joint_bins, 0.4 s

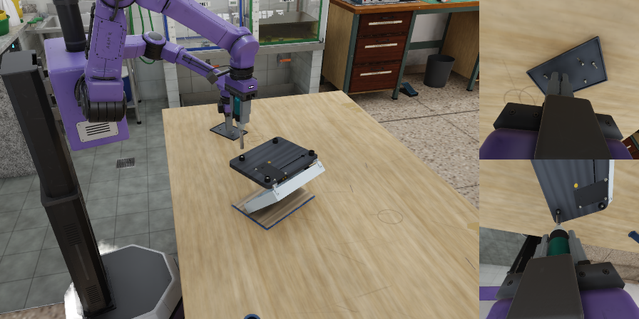R joints 169 2 -7 114 16 -67 2, 433 -299 323, -4 0 -100, 17 -98 0, 36. L joints 84 23 67 65 -62 -77 -130, 590 152 34, -1 0 -100, 24 97 0, 6. Torso joints 765. Base. Camera 7 -1210 827, 35 76 -55, 90 -43 -1

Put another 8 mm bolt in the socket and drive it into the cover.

128 121 125 128 136 127 123 2 127 128 127 128 127 130 127 22 128 128 128 128
